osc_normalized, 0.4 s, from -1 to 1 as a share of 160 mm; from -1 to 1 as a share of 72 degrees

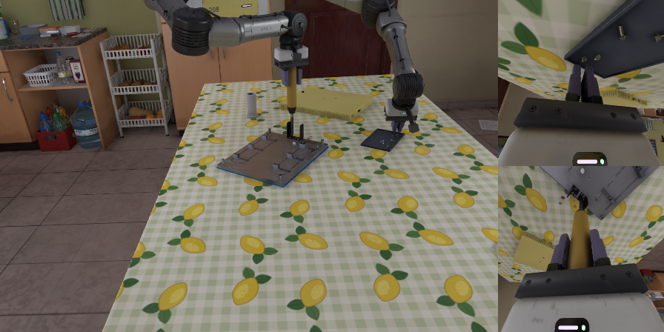R 368 64 206, 0 0 -100, -21 -98 0, 31. L 530 376 32, -35 23 -91, -55 -84 0, 6. Base. Camera 1434 -613 571, -80 38 -47, 46 89 -6

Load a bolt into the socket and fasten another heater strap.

[0.001, -0.002, -0.025, 0.000, 0.000, 0.000, 1.00, 0.003, 0.000, -0.042, 0.000, 0.000, 0.000, 0.83, 0.000, 0.000, 0.000]
